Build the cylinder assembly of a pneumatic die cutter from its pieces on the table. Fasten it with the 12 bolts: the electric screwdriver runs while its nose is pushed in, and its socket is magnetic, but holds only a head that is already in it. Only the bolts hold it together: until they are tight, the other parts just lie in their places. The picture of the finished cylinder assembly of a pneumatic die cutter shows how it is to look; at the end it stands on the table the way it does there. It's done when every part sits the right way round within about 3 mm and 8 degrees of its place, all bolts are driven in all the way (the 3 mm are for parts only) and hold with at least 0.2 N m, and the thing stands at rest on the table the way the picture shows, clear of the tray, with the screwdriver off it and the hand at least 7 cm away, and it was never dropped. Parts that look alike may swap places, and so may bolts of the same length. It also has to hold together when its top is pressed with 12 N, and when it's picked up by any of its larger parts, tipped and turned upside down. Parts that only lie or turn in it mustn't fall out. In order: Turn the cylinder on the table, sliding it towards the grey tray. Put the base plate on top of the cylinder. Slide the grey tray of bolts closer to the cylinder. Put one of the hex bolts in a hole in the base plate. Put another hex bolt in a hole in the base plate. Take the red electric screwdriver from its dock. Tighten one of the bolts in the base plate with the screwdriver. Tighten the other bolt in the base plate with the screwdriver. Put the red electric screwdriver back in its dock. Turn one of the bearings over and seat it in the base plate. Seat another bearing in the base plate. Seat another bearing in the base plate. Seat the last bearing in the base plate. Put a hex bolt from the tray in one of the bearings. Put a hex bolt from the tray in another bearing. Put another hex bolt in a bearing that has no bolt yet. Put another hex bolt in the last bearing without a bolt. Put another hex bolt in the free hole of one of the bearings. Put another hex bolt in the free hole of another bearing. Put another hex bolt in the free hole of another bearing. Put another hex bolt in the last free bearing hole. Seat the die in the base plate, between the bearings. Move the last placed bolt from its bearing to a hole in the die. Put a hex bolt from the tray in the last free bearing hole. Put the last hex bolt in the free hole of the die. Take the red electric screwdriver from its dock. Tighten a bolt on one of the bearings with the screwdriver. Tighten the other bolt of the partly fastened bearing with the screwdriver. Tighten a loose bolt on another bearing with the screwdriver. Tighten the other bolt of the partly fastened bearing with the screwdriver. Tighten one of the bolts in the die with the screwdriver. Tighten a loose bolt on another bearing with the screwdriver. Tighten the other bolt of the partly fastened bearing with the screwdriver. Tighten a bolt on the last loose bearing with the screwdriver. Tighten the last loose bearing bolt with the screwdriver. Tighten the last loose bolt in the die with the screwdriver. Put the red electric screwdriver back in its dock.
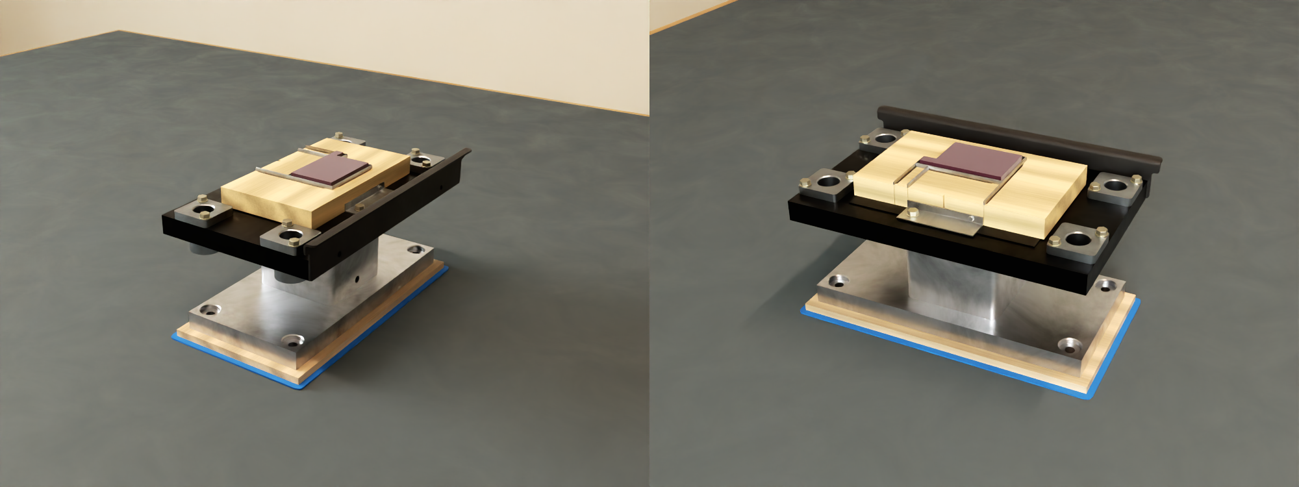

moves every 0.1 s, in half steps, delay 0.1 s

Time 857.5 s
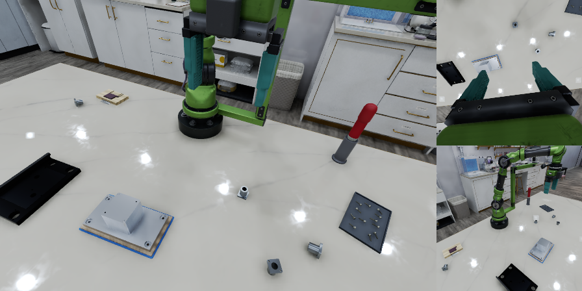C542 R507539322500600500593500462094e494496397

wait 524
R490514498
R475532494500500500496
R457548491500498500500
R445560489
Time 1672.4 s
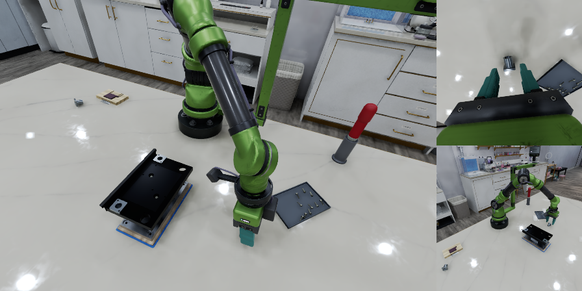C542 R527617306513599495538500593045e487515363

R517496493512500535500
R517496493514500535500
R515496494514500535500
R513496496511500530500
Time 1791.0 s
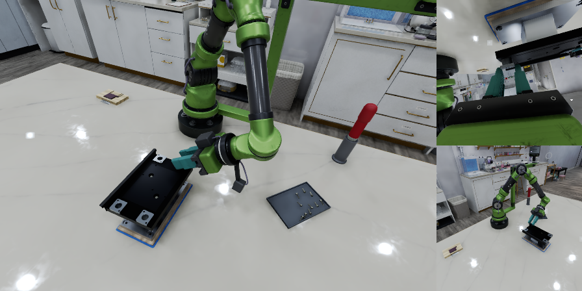C542 R482598342421555528462492408025e511508375

hold
hold
hold
hold
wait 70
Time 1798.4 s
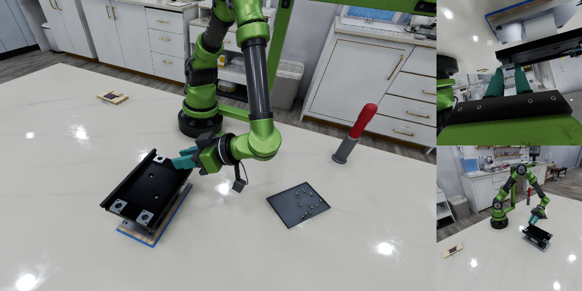C542 R482598342421555528462492408025e511508375

hold
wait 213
R500502500
R500506500
R500506500
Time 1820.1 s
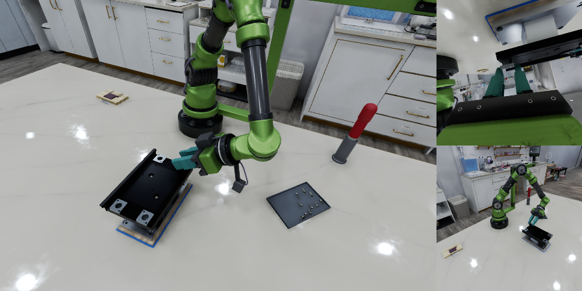C542 R482599343421555528462493408025e511509375

R500506500
R500506500
R500506500
R500506500
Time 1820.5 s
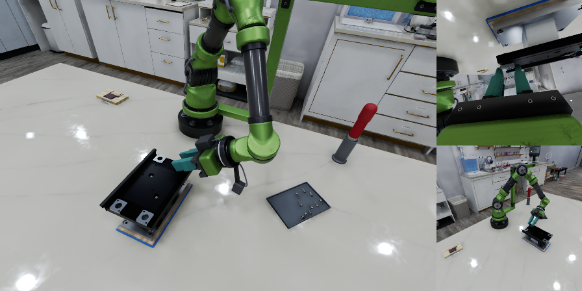C542 R482600343421555528462493408025e511509374

R500506500
hold
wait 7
R500502500500500498515
R500502500498500498509
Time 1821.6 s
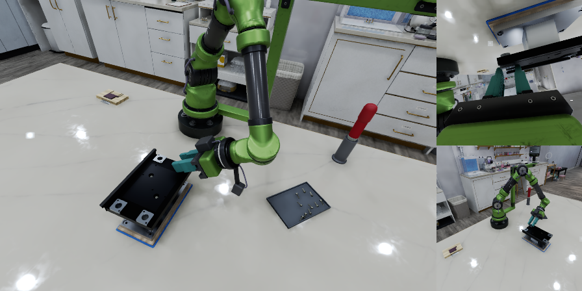C542 R482601343421555529462493408025e512510374

R500502500498500500500
hold
R500502500
hold
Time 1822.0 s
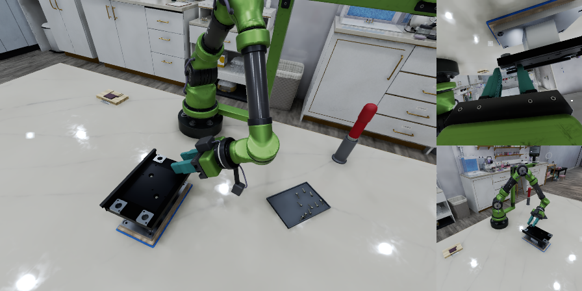C542 R482601343422555528461493408034e512510374

hold
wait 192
R500490500
R498466500
R502454498502496498500
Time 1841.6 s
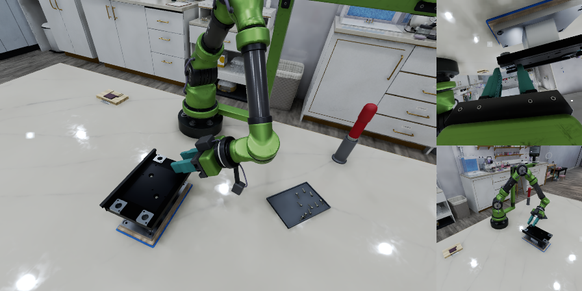C542 R482600343422555528462493408034e511509374

R518468499507486493500
R533488498512476488500
R539502495517472485500
R541510495517470485500
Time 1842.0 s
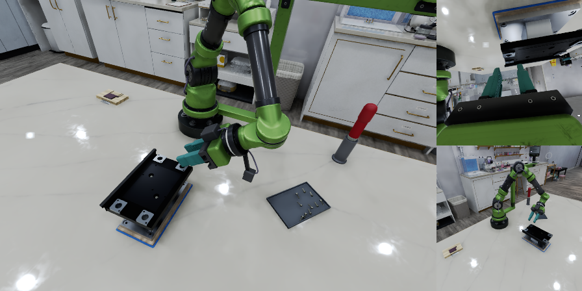C542 R487594342422559522473501404034e510505380

R541512495515470484500
R541512497515470484483
R543512499515470484500
R543512499515472484500
